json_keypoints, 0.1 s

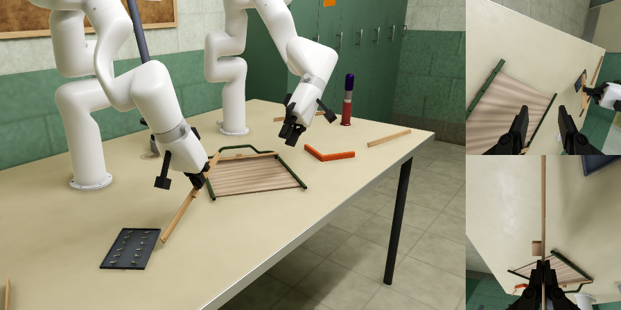R 479 -256 117, 0 43 -90, -98 -20 -9, 3. L 537 51 162, 0 -65 -76, 8 -76 65, 44. Camera 1127 -812 512, -64 68 -37, 73 68 -2
{"right": {"points": [479.5, -307.7, 225.0, 490.5, -253.3, 118.0, 467.9, -257.9, 115.9]}, "left": {"points": [536.4, 129.4, 252.7, 539.3, 27.1, 182.4, 533.9, 75.4, 140.9]}}

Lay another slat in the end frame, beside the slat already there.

{"right": {"points": [471.8, -264.6, 226.5, 481.0, -199.6, 125.6, 463.7, -208.1, 120.5]}, "left": {"points": [553.5, 128.2, 253.3, 553.6, 21.4, 190.1, 553.3, 66.9, 145.3]}}
